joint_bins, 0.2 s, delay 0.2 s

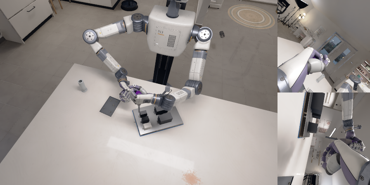R joints 78 57 -123 118 -56 -48 67, 559 -167 867, 94 -8 -34, 19 93 30, 0, tips 18 40 106, 19 54 107, 6 44 66, -10 42 59, -22 41 54. L joints 46 8 -31 81 108 -51 21, 572 -105 1093, -49 -87 3, -86 48 -18, 0, tips 38 -65 101, 20 -36 72, 5 -35 72, -9 -31 71, -24 -34 71. Torso joints 652. Base. Camera 1045 81 1784, -54 -16 -83, -30 95 2

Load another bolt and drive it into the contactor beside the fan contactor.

133 131 127 124 101 146 137 0 128 128 128 128 128 128 128 128 128 128 128 128 128 128 128 130 125 127 124 127 129 127 0 128 128 128 128 128 128 128 128 128 128 128 128 127 126 127 128 128 128 128
